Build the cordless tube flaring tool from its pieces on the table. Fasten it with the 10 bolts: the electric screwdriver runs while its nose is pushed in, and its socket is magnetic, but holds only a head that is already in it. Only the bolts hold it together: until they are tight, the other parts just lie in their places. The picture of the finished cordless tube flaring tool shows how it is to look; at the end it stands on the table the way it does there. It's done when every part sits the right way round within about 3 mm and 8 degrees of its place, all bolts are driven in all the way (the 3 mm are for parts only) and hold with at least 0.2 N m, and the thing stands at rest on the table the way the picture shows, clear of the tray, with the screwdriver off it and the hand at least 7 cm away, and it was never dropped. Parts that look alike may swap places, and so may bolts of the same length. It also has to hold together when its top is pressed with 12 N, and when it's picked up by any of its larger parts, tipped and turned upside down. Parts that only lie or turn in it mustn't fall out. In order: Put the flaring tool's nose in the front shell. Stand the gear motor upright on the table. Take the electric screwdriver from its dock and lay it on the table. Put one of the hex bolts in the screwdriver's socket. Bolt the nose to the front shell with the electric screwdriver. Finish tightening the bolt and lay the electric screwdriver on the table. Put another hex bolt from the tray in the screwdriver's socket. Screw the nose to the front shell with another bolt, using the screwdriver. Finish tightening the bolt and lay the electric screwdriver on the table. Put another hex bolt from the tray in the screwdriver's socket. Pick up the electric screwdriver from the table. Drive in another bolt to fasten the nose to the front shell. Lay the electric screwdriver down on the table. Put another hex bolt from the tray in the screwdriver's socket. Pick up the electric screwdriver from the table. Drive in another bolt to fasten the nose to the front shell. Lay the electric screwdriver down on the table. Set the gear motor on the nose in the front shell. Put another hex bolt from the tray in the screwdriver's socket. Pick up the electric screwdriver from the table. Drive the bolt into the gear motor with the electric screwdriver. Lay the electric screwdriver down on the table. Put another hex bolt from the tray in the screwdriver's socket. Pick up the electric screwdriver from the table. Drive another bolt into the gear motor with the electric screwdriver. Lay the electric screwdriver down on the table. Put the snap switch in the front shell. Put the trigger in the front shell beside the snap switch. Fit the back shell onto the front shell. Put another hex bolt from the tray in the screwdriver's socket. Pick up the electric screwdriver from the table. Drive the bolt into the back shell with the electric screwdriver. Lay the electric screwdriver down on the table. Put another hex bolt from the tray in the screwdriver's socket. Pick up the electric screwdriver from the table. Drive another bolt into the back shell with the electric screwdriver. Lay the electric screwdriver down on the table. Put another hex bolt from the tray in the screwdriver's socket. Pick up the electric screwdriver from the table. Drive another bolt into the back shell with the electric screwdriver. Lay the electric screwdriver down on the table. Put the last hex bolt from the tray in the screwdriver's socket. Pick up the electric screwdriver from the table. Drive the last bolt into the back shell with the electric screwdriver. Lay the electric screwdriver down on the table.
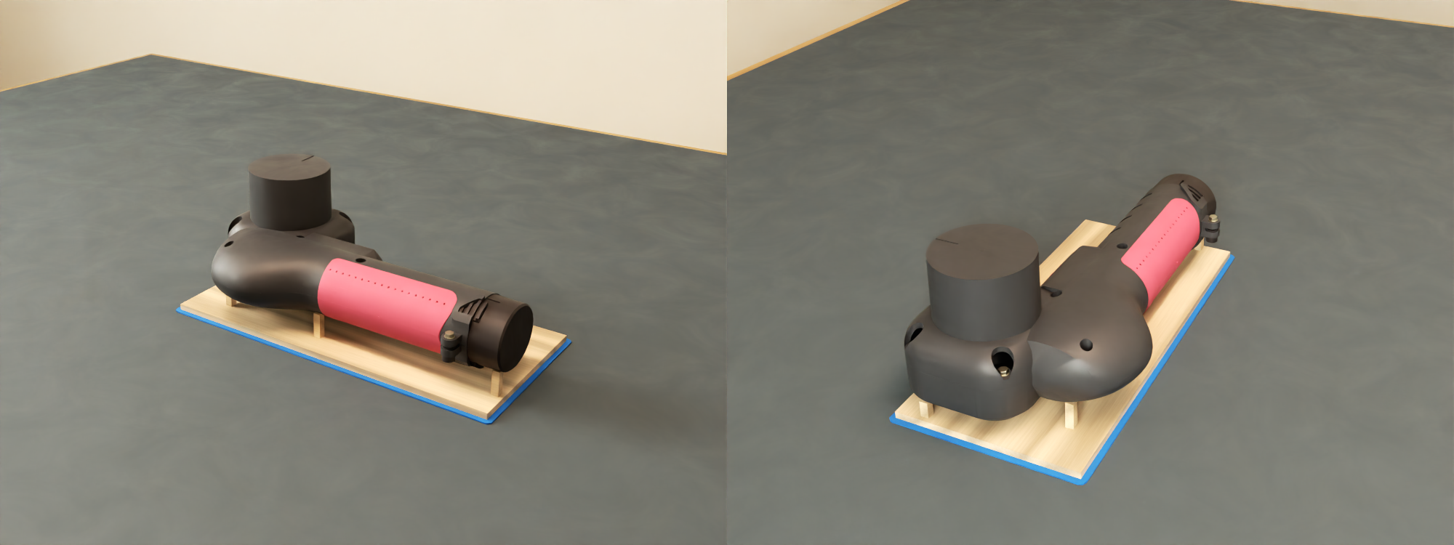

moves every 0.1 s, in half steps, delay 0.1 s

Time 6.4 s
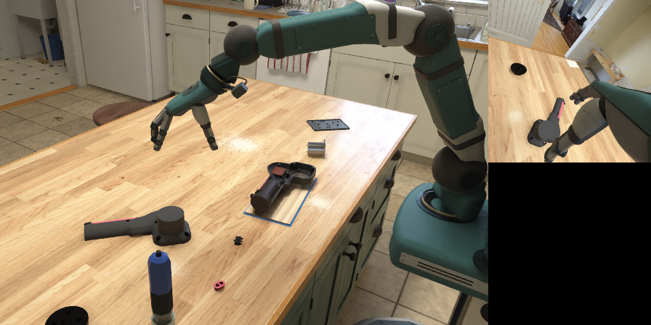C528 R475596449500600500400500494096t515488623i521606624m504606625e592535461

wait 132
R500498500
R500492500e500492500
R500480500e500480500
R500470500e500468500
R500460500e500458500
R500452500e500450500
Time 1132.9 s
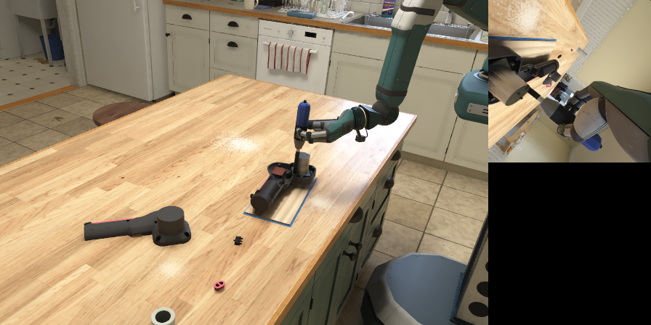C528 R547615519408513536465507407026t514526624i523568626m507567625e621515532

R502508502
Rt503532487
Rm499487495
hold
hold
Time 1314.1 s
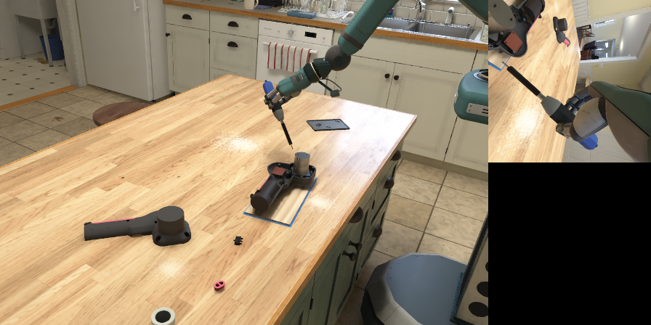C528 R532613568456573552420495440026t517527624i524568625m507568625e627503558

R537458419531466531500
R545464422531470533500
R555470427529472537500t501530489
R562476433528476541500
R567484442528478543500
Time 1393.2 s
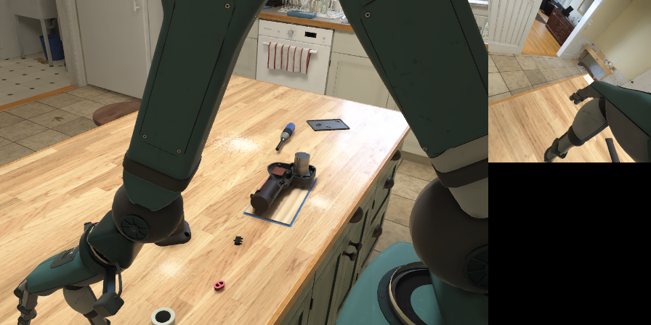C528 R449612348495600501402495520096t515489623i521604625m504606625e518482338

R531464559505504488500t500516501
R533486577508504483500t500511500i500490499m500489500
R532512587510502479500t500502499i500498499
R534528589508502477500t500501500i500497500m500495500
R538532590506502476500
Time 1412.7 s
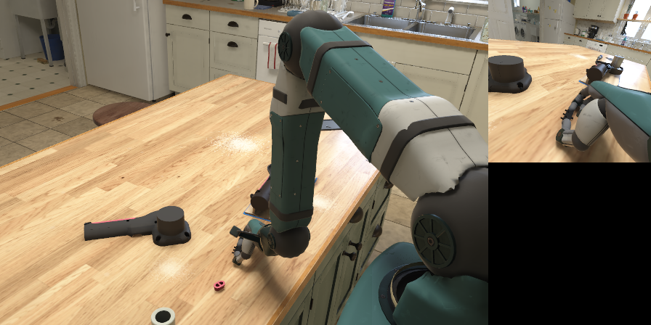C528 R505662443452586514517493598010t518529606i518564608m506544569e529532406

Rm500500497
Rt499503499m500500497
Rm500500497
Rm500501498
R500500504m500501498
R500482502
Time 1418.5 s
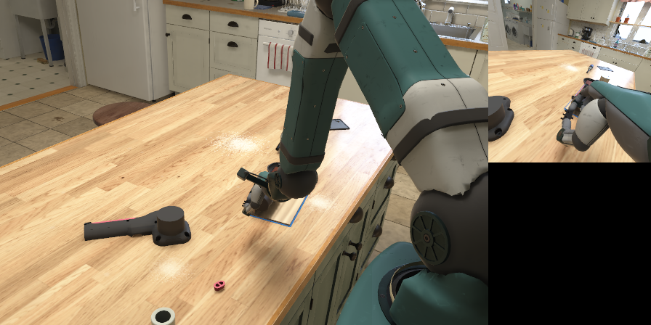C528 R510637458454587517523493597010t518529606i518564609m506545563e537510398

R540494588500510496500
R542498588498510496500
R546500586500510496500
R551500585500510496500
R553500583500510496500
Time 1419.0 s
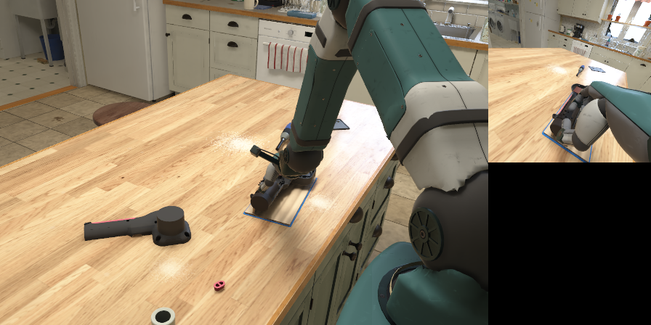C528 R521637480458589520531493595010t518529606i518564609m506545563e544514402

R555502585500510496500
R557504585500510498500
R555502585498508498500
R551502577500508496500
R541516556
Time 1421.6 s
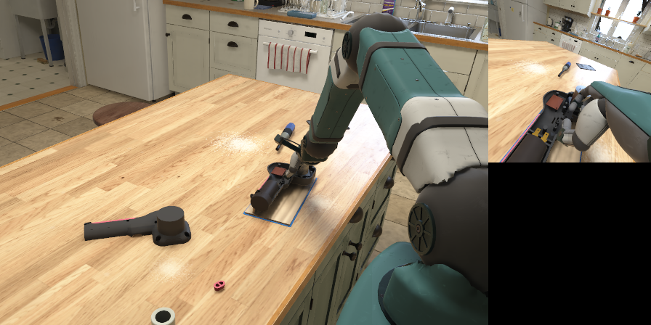C528 R539644508464590523540493591010t517529606i518565609m506545563e554533412

hold
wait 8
R498502500
R490514503496496498500
R479528508492492495500
R481524508492492495500
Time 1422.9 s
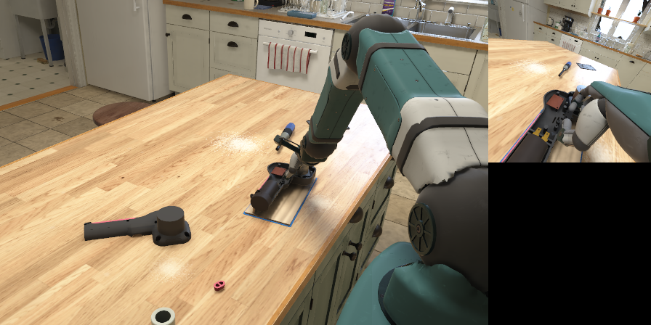C528 R539645508464591521539494592010t517529606i518565609m506545563e553534412

R492512503
hold
hold
hold
hold
hold
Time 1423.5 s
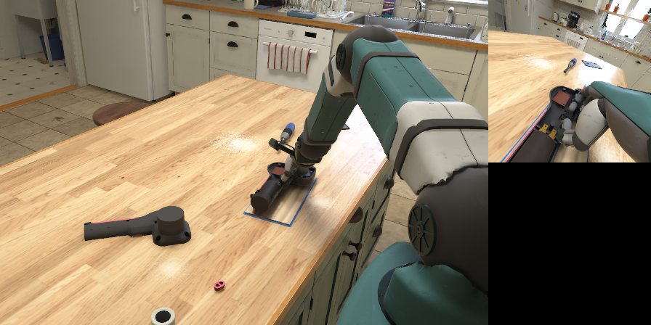C528 R536649509466592517536496593010t517529606i518565609m506545563e552538413

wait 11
Rt501503498
hold
hold
Rt500503498
hold
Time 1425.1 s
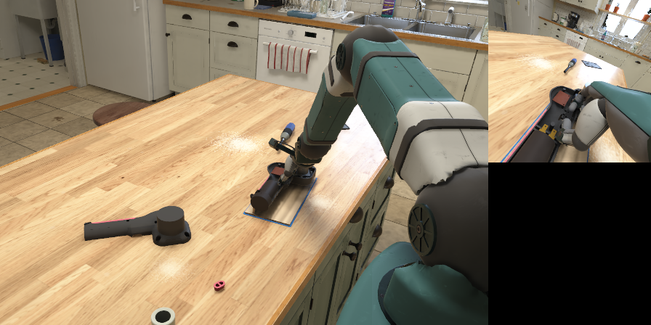C528 R536649509466592517536496593010t518529606i518565609m506545563e552538413

hold
hold
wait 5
Ri501494497
hold
hold
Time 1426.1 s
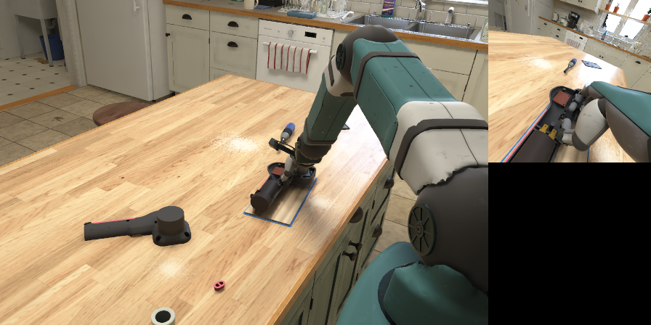C528 R536649509466592517536496593010t518530606i518565609m506545563e552538413

Ri500495497
hold
hold
hold
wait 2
R500504500
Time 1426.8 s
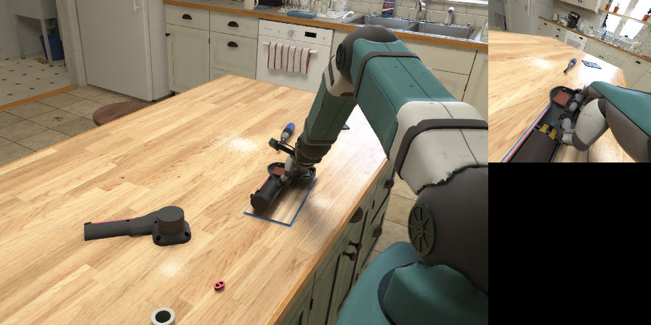C528 R536649509466592517536496593010t518530606i517565608m506545563e552538413

R500506500
R500506500
R500504500
R500504498
hold
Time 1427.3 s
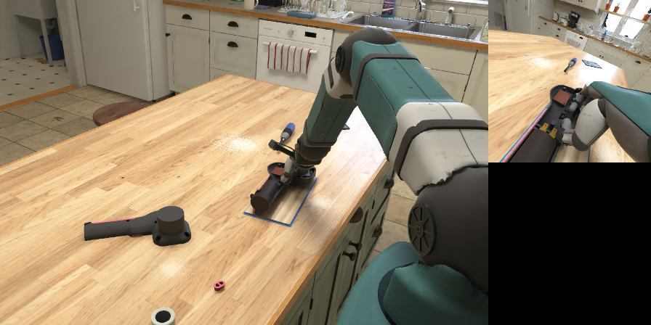C528 R536650509466592517536496593010t518530606i517565608m506545563e552539413

R502500500t499502498
R502500502500500500500i501494498
hold
hold
hold
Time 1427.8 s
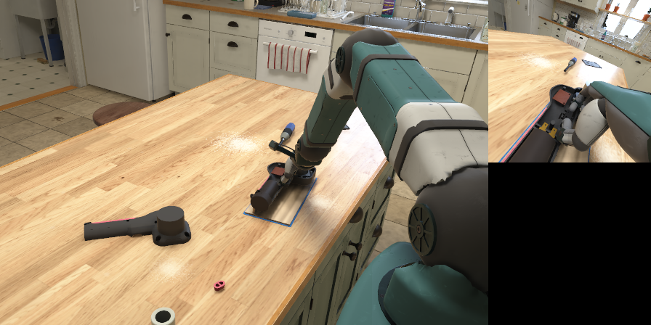C528 R537650509466592517536496593010t518530606i517565609m506545563e552539413

R498500498
R496500500
hold
R500502502i501494497
hold
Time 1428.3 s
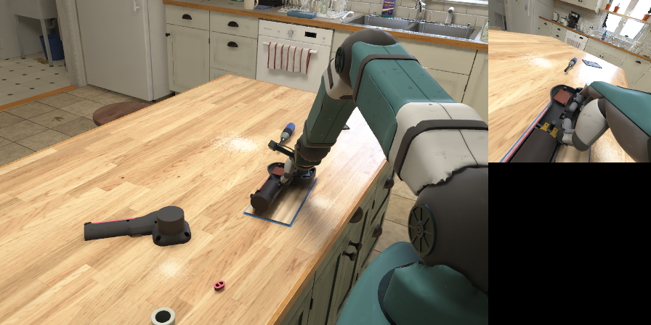C528 R536650509466592517536496593010t518530606i517565609m506545563e552539413

hold
R500502498
R502502498
hold
R502502500
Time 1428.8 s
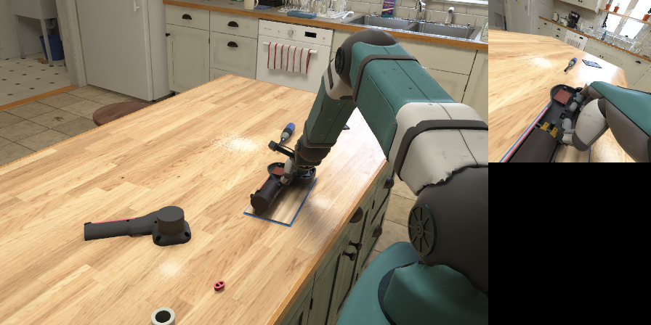C528 R536650509466592517536496593010t518530606i517565608m506545563e552539413

hold
hold
R498502500
R496502500
R496502500
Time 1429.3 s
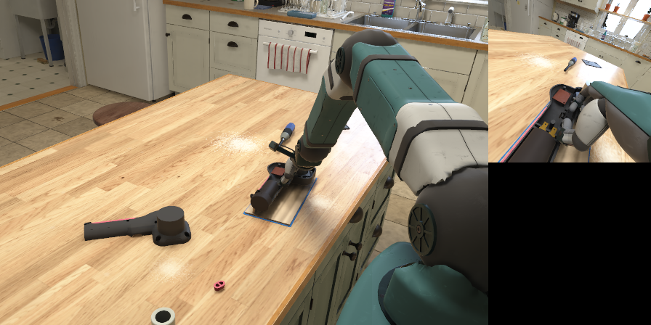C528 R537650509466592517536496593010t518530606i517565608m506545563e552539413

Rt499502499
R498502502
hold
R500504500
hold
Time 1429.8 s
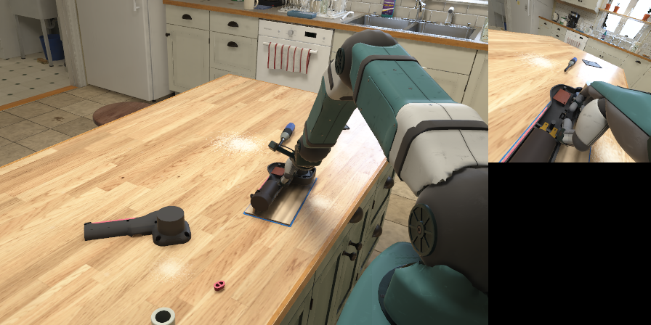C528 R536650510466592517536496593010t517530606i518564608m506545563e552539413

R500502498
R502502498
hold
hold
R500502500
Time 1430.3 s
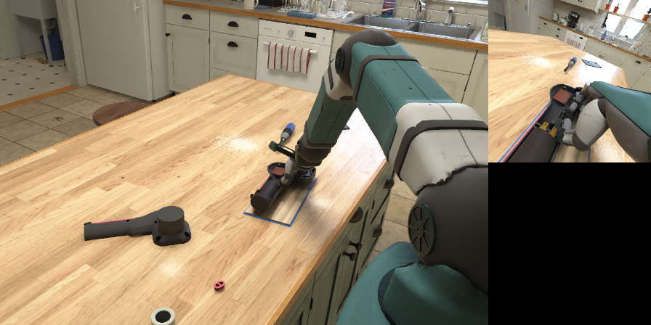C528 R537651509466592517536496593010t517530606i518564608m506545563e552539413

R498502500
hold
R498502500
R498502502
hold
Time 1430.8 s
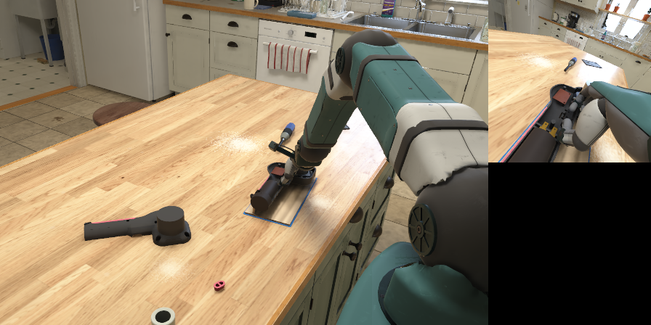C528 R536651509466592517536496593010t517530606i518564608m506545563e552539413

Ri501495499
hold
R500502500
R500504500
hold
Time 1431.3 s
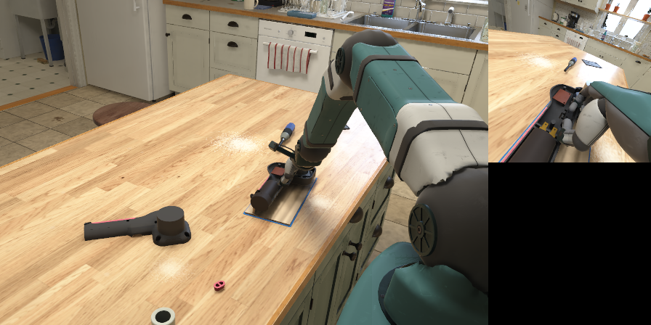C528 R537650509466592517536496593010t517530606i518564608m506545563e552539413

hold
R500506500
R500508500
hold
R498508500t500503498
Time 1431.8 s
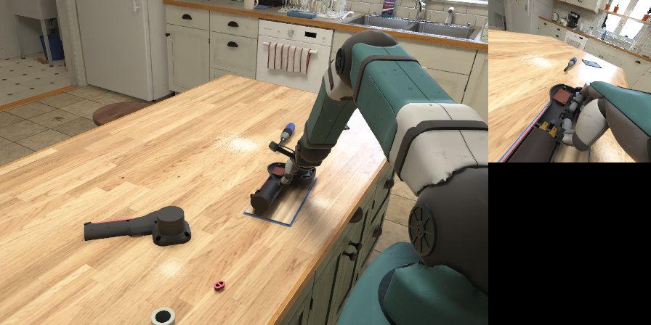C528 R537651509466592518536496593010t517530606i518564608m506545563e552540413

hold
hold
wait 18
Ri500496499
hold
hold
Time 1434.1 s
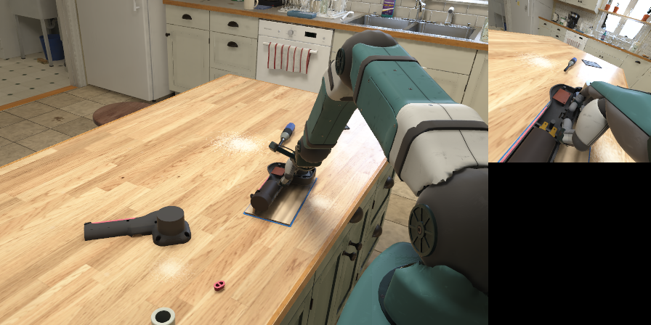C528 R537651509466592518536496593010t517530606i518564608m506545563e552540413

hold
hold
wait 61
R498506502
R500498502
R500492500
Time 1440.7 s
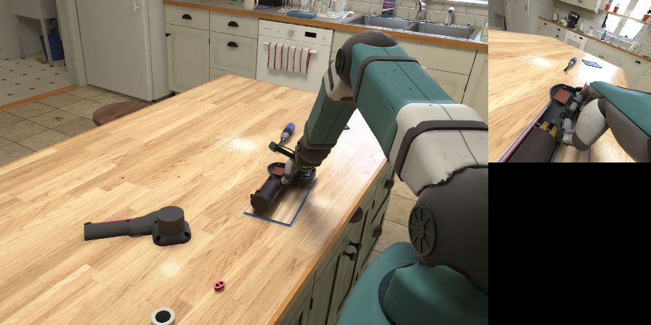C528 R537651509466592517536496593010t517530606i518565608m506545563e552539413

Ri501495499
hold
hold
hold
hold
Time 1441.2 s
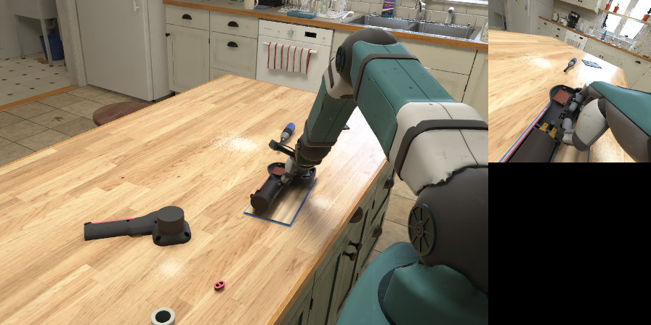C528 R537650509466592517536496593009t517530605i518565609m506545563e552539413

hold
Ri501495497
hold
hold
hold
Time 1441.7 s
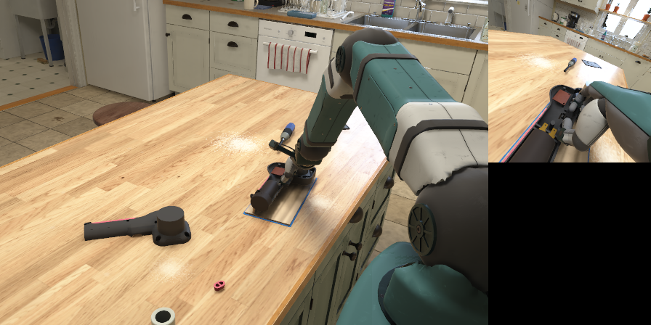C528 R537650509466592517536496593009t517530605i518565609m506545563e552539413

hold
hold
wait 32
R500498500
R498484500
R498466496
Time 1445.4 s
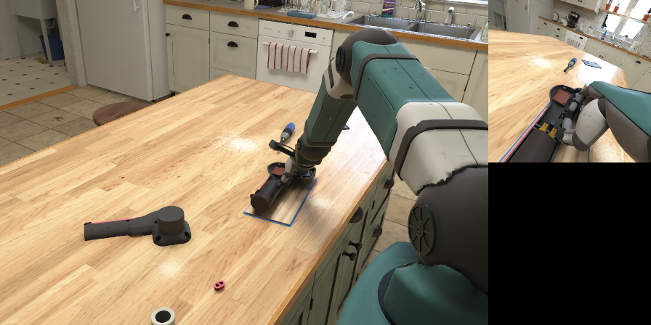C528 R537650509466592517536496593009t517530605i518564608m506545563e552539413

R488460475500498500500
R472466449502496500500
R460478428502494500500
R457490420502492502500
R455498416500492502500
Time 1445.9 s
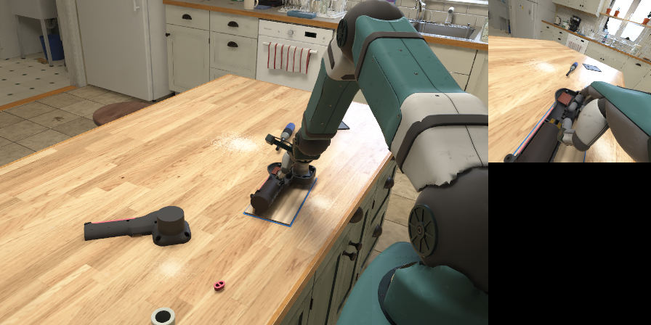C528 R531642498465592517533495594009t517530605i518564608m506545563e549524408

R454500412500490502500
R456500412502490502500
R456500412502490502500
R458502412500490502500
R460506412500490502500t501502499
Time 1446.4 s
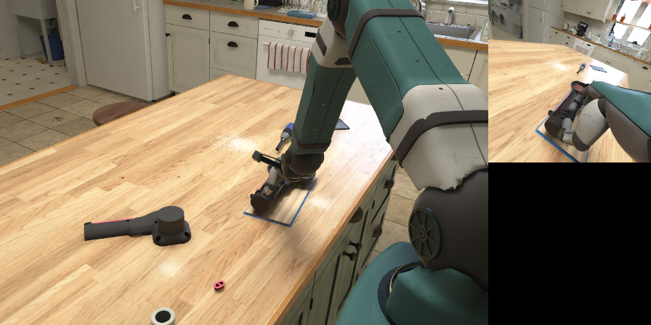C528 R521641478462591517526493596009t517530605i518564608m506545563e544517404

R461520418500490502500
R465540425500490502500
R473562445500492502500
R483578466
R493572485
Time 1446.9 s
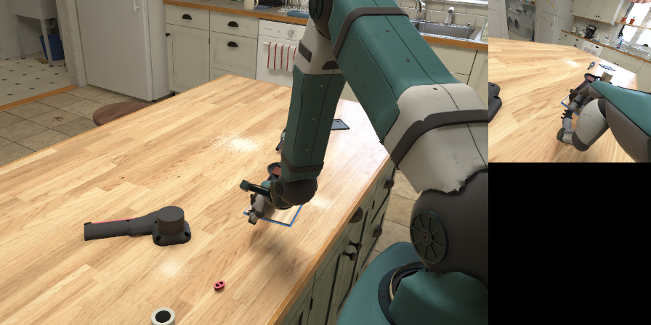C528 R512651458460591514518493598009t518530606i518564608m506545563e536523405

R499552494
R500532498
R500518498
R500508498t500501499i500498499
Rt500499500i500501500
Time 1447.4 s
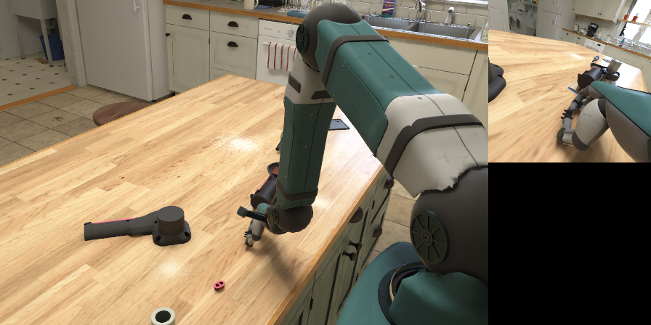C528 R512661457459590514518493598009t518530606i518564608m506545563e535530408

Rt500497500i500503500
Rt500495501i500505500
Rt499493501i499508500m500499504
Ri499506500m500499506
Rt499497500i499502500m500500507
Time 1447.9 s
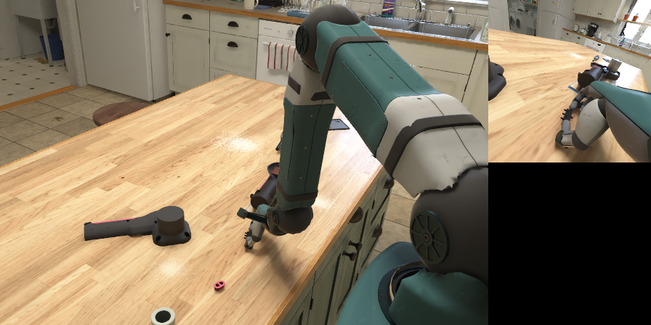C528 R512662456459590513518493598016t518525606i518569608m506544563e535530408

Rm500500506
Rm500500505
Rm500500504
hold
hold
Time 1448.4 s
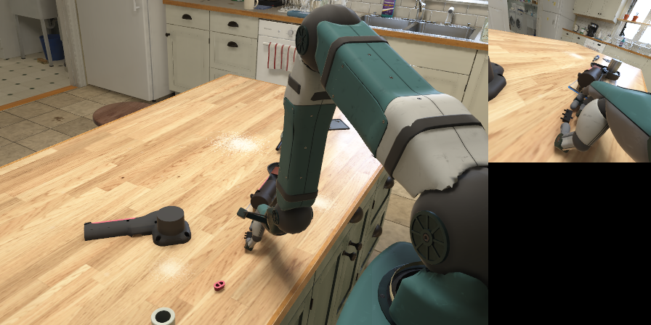C528 R512662456459590513518493598020t517522606i517572608m506544574e535530408

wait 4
R502496500
R508484499502502500500
R518474498
R529476493500504500500
R533484493500506500500
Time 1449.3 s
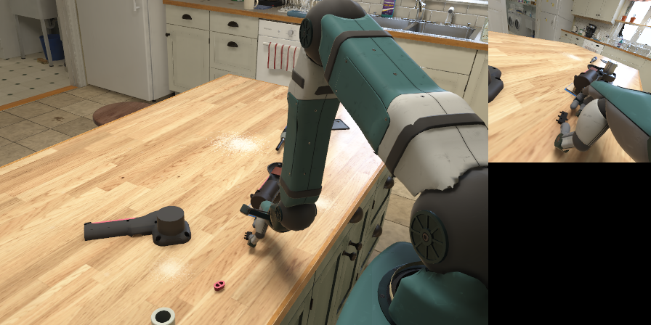C528 R515657456460590515520492598020t517522606i517571608m506544574e537526407

R523492494
hold
hold
hold
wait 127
R496502502t500501500i500499500
